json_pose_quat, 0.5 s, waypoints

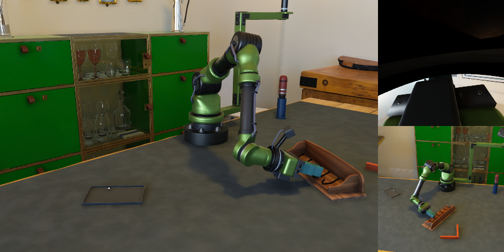R 477 -47 35, 49 81 -32, -87 50 -5, 6. Camera 920 -933 443, -71 65 -29, 68 74 0
{"arm": {"position": [0.477, -0.047, 0.035], "rotation": [0.516, -0.419, 0.695, 0.275], "gripper": 0.006}}

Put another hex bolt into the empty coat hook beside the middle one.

{"arm": {"position": [0.475, -0.047, 0.035], "rotation": [0.523, -0.420, 0.689, 0.273], "gripper": 0.003}}
